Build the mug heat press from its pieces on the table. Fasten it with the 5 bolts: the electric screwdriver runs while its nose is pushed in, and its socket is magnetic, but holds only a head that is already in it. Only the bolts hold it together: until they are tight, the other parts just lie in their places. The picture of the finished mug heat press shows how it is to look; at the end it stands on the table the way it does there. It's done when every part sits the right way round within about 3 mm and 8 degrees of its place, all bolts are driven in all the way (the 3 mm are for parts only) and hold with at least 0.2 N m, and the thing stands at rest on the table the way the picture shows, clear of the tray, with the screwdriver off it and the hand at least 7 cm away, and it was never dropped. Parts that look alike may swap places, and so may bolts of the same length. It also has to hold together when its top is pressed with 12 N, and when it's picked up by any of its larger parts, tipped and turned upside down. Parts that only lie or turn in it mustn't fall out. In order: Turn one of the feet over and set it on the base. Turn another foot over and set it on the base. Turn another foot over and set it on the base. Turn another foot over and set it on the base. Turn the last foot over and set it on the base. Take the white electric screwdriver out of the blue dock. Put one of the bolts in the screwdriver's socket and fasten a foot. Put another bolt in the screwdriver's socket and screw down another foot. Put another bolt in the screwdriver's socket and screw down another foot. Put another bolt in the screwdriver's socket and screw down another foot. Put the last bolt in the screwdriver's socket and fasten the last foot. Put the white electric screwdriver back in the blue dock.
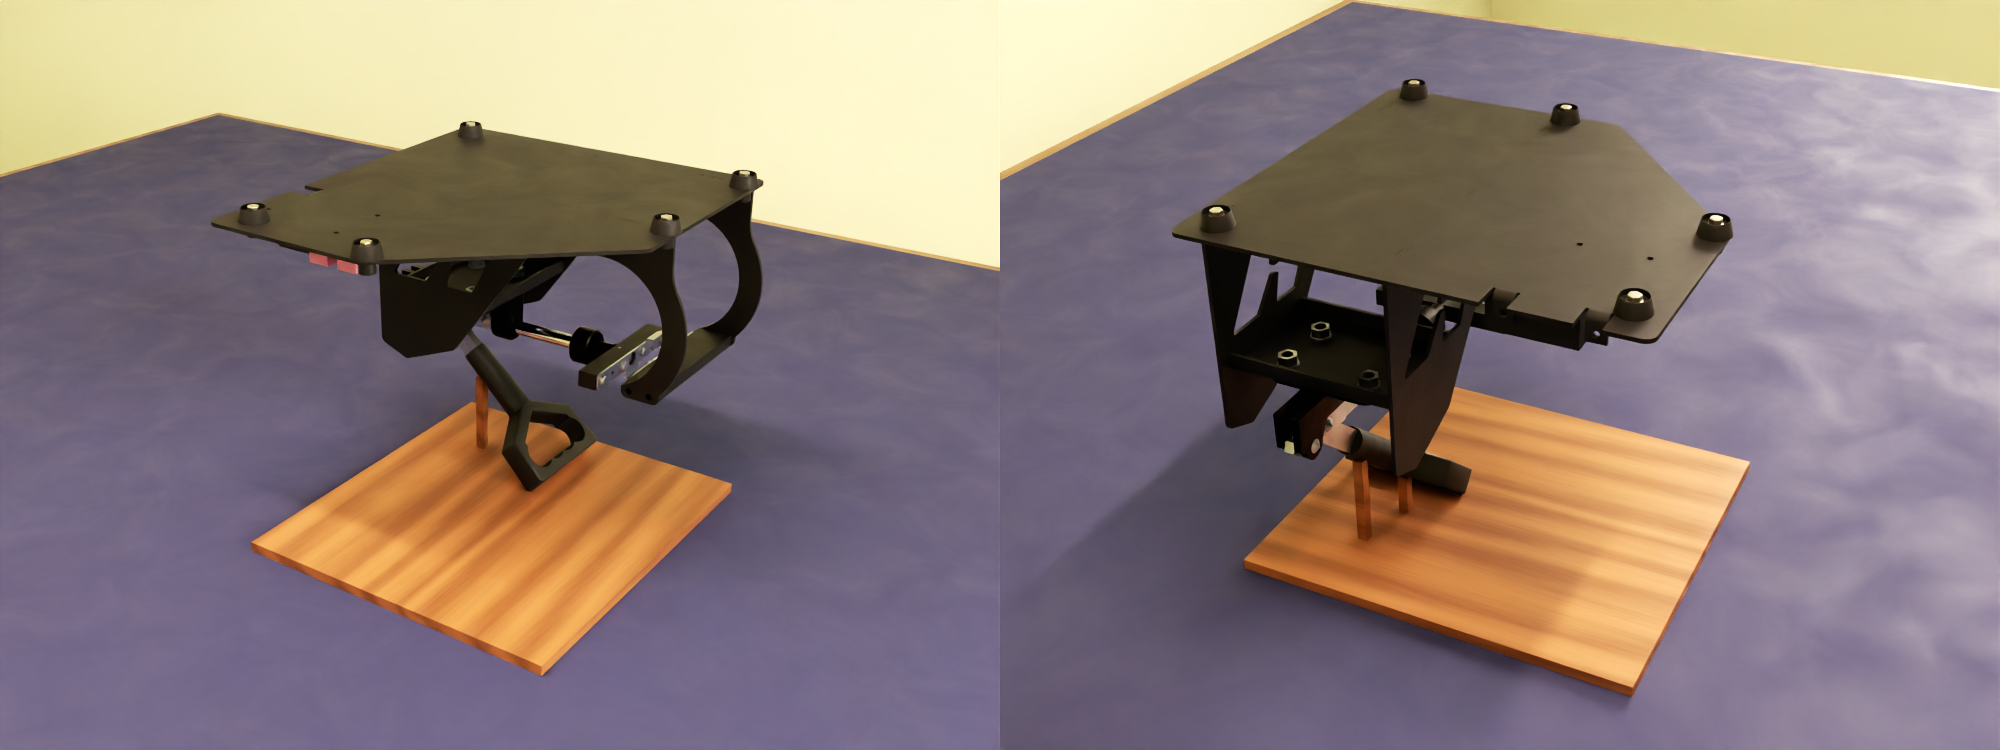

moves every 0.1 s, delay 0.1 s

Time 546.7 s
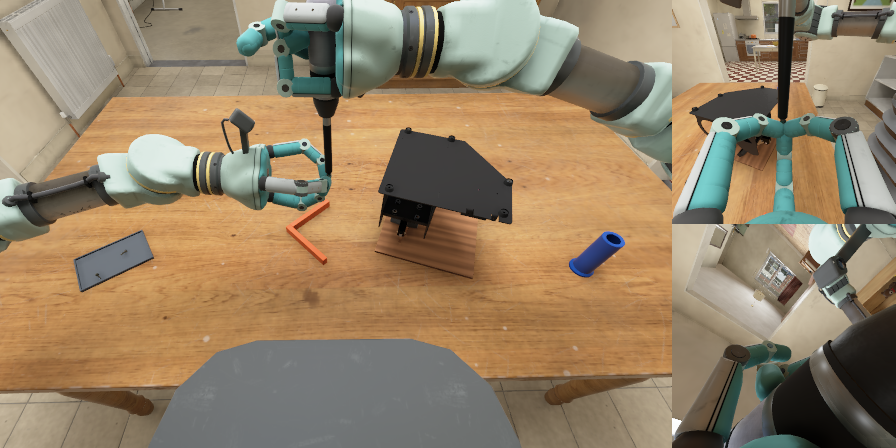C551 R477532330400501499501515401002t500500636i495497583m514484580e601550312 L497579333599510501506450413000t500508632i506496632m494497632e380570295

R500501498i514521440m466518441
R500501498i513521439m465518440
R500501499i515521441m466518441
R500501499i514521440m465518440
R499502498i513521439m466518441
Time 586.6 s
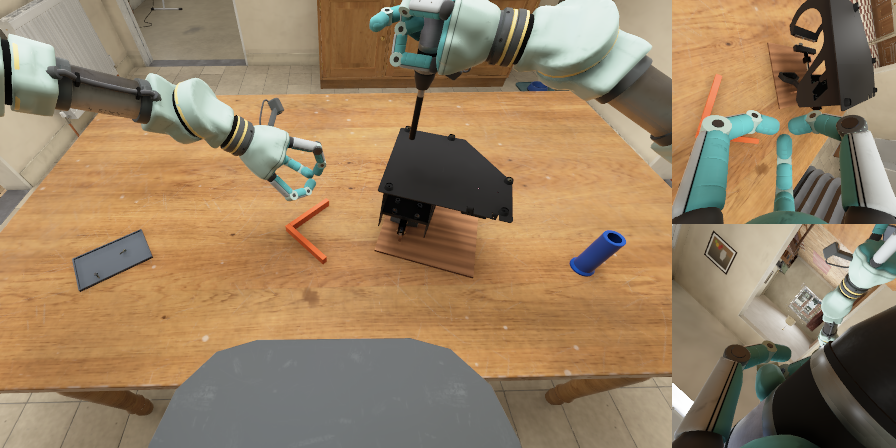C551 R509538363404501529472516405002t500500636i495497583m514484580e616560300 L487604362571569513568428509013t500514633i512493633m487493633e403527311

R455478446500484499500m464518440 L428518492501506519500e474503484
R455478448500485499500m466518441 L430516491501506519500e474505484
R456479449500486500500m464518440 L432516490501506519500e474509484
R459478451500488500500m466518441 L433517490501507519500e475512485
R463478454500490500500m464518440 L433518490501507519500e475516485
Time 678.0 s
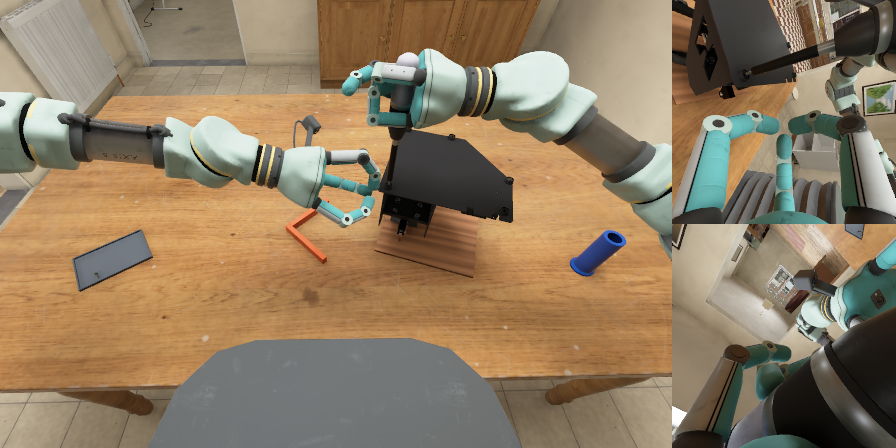C551 R502553350400501508493516402002t500500636i496497582m514484580e612573301 L514588336594534501533407515012t500514633i512493633m487493633e397544311

Ri513521439m466517439
R499500500i514521441m465518442
R500500499i513521439m465519441
R500501498i514521441m465518442
Ri513521439m464518441
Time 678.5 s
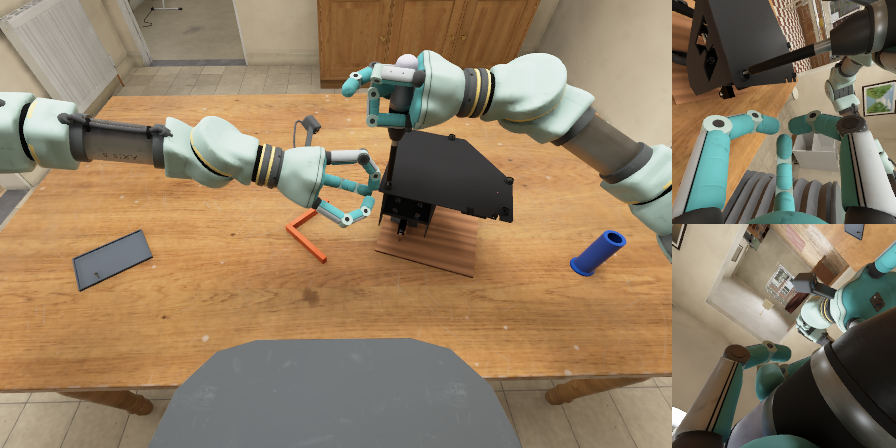C551 R502553350400501508493516402002t500500636i496497582m514484580e611573301 L514588336594534501533407515012t500514633i512493633m487493633e397544311

R499501498i514521441m465518441
R500502498i513521439m464518441
R500498499i514521441m465518442
R500498499i513521439m466517439
Ri514521441m464518442
Ri513521439m466517439
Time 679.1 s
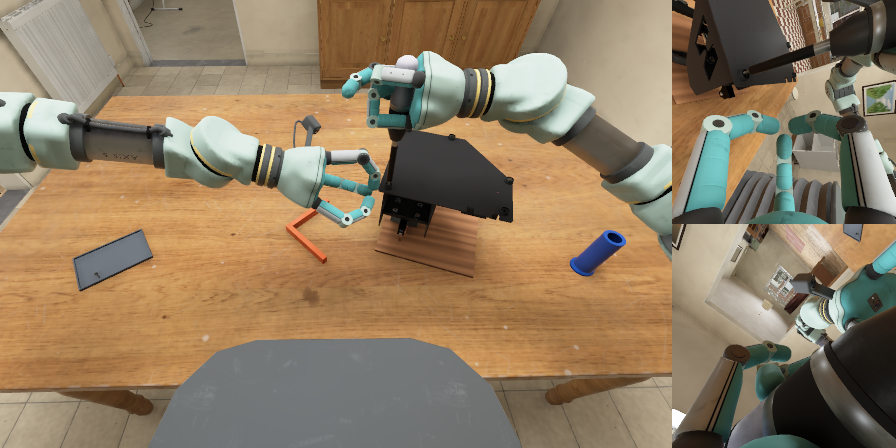C551 R502554350400502508493517402002t500500636i496497582m514484580e612573301 L514588336594534501533407515012t500514633i512493633m487493633e397544311

Ri514521441m464518442
Ri513521439m466518439
Ri514521441m465518442
Ri513521439m467517439
Ri514521441m465518442
Ri513521439m465519441
Ri514521441m465518441
Ri513521439m466517439
Ri514521441m466518442
Ri513521439m466517439
Ri514521441m464518441
Ri513521439m466517439
Ri514521441m465518442
Ri513521439m466517439
Ri514521441m465518442
Ri513521439m467517439
Ri514521441m465518442
Ri513521439m465519441
Ri514521441m465518441
Ri513521439m466517439
Ri514521441m466518442
Ri513521439m466517439
Ri514521441m464518441
Ri513521439m466517439
Ri514521441m465518442
Ri513521439m466517439
R500497498i514521441m465518442
R500496498i513521439m467517439
R500496497i514521441m465518442
Ri513521439m465519441
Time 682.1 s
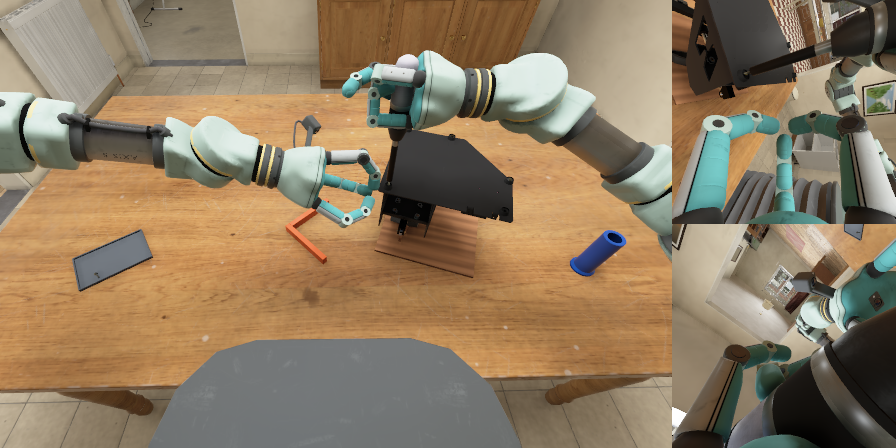C551 R502553350400501508493516402002t500500636i496497582m514484580e612573301 L514588336594534501533407515012t500514633i512493633m487493633e397544311

R499498497i514521441m465518441
Ri513521439m466517439
R498500498i514521441m466518442
Ri513521439m466517439
R499501499i514521441m464518442
Ri513521439m466517439
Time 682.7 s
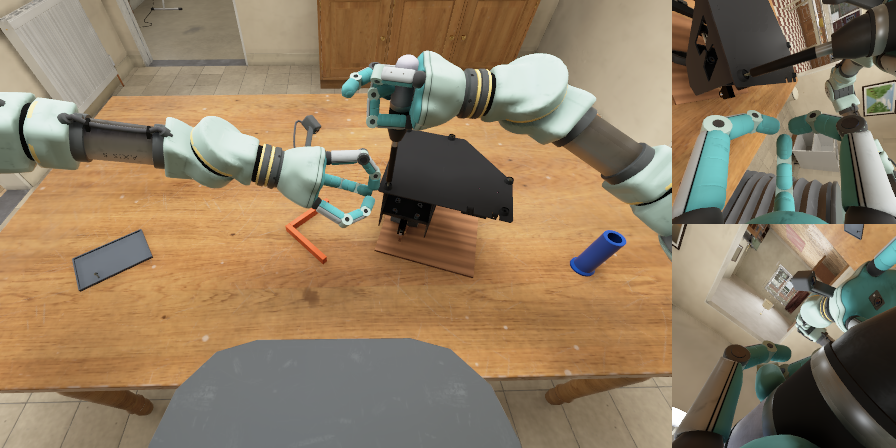C551 R502553350400501508493516402002t500500636i496497582m514484580e612573301 L514588336594534501533407515012t500514633i512493633m487493633e397544311

R500500499i514521441m464518442
R499501499i513521439m466518439
Ri514521441m465518442
R500498499i513521439m467517439
R500498499i514521441m465518442
Ri513521439m465519441
Ri514521441m465518441
Ri513521439m466517439
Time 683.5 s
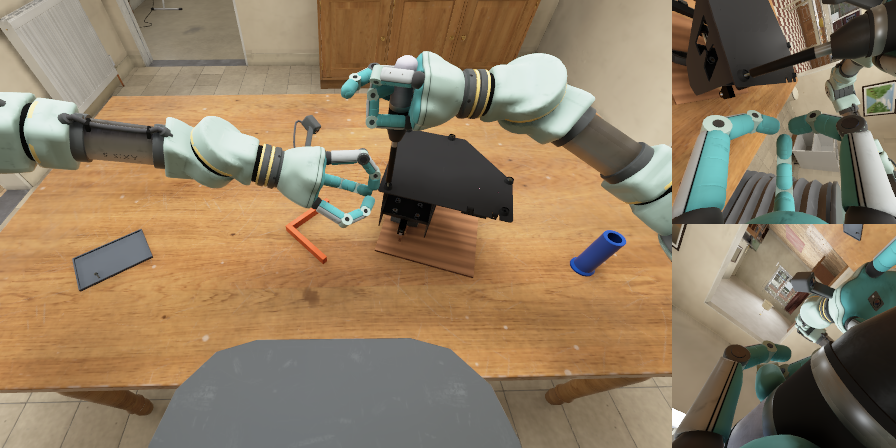C551 R502553350400501508493516402002t500500636i496497582m514484580e612573301 L514588336594534501533407515012t500514633i512493633m487493633e397544311

Ri514521441m466518442
Ri513521439m466517439
Ri514521441m464518441
Ri513521439m466517439
Ri514521441m465518442
Ri513521439m466517439
Ri514521441m465518442
Ri513521439m467517439
Ri514521441m465518442
Ri513521439m465519441
Ri514521441m465518441
Ri513521439m466517439
Ri514521441m466518442
Ri513521439m466517439
Ri514521441m464518441
Ri513521439m466517439
Ri514521441m465518442
Ri513521439m466517439
Ri514521441m465518442
Ri513521439m467517439
Ri514521441m465518442
Ri513521439m465519441
Ri514521441m465518441
Ri513521439m466517439
Ri514521441m466518442
R500497499i513521439m466517439
R500496499i514521441m464518442
Ri513521439m466517439
R500496499i514521441m464518442
R500497498i513521439m466518439
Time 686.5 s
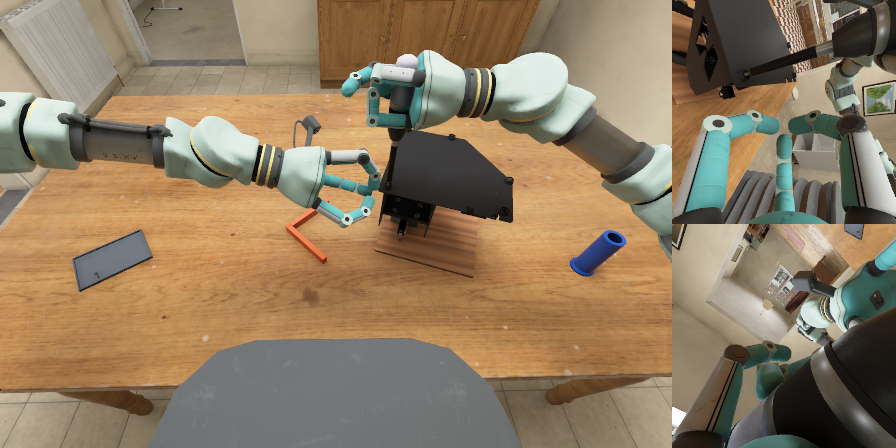C551 R502553350400501508493516402002t500500636i496497582m514484580e612573301 L514588336594534501533407515012t500514633i512493633m487493633e397544311

Ri514521441m465518442
Ri513521439m467517439
R500499498i514521441m465518442
R500500498i513521439m464518441
R500501499i514521441m465518442
Ri513521439m464518441
R499500499i514521441m465518442
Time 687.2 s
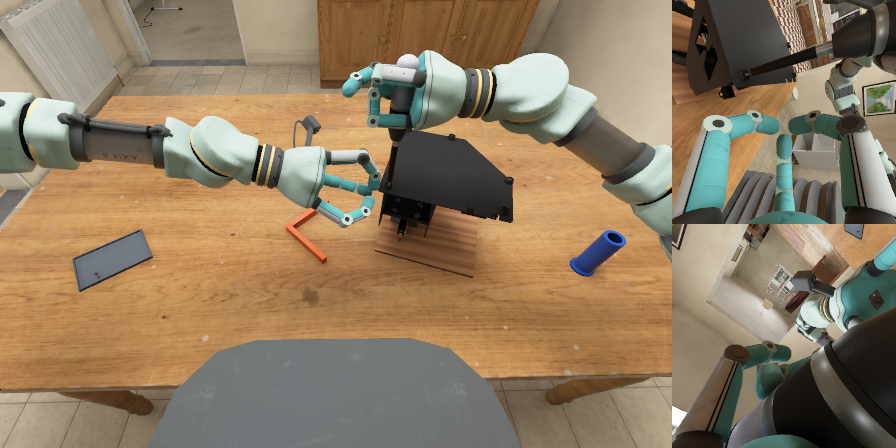C551 R502553350400501508493516402002t500500636i496497582m514484580e612573300 L514588336594534501533407515012t500514633i512493633m487493633e397544311

R499500498i513521439m466517439
R500501498i514521441m464518442
Ri513521439m466517439
R500500499i514521441m465518442
Ri513521439m466517439
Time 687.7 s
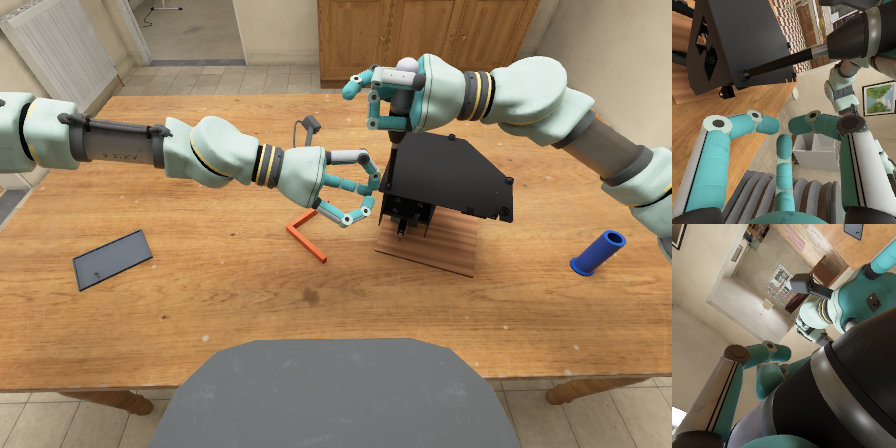C551 R502554350400501508493516402002t500500636i496497582m514484580e612574300 L514588336594534501533407515012t500514633i512493633m487493633e397544311

R499500498i514521441m465518442
R499501498i513521439m465519441
R499501498i514521441m465518442
R499501498i513521439m464518441
Ri514521441m465518442
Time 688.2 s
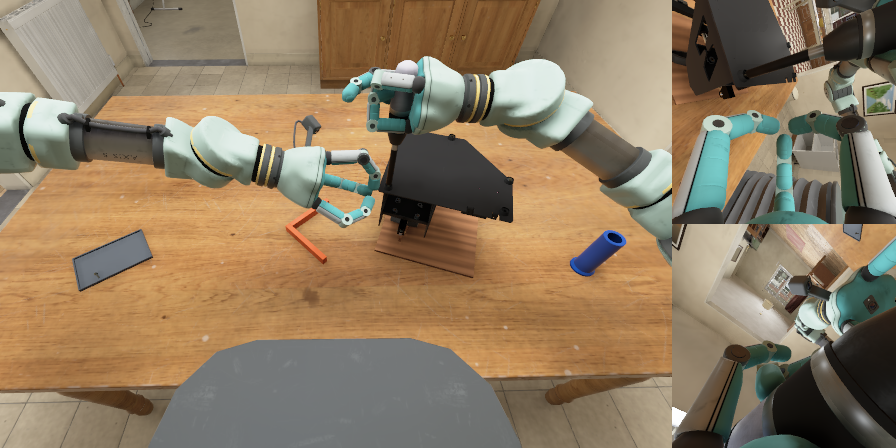C551 R502555350400501508493516402002t500500636i496497582m514484580e612574300 L514588336594534501533407515012t500514633i512493633m487493633e397544311

R499501498i513521439m466517439
Ri514521441m465518442
R500498499i513521439m466517439
R500498499i514521441m464518441
Ri513521439m466517439
Ri514521441m465518442
